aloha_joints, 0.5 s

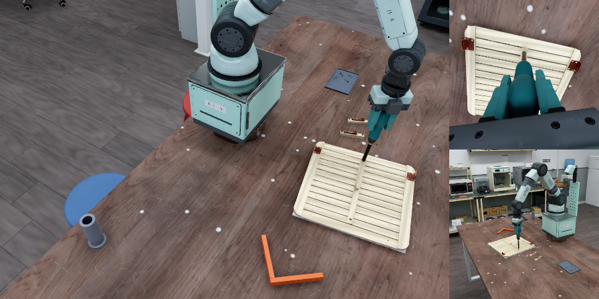R joints -19 35 -11 113 11 32 58, 434 48 179, 0 0 -100, 84 54 -1, 34. Camera 485 -837 903, -37 57 -73, 84 54 0
[-0.326, 0.617, -0.186, 1.979, 0.196, 0.564, 1.015, 0.36]

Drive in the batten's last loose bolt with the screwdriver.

[-0.326, 0.625, -0.182, 1.987, 0.200, 0.543, 1.013, 0.00]
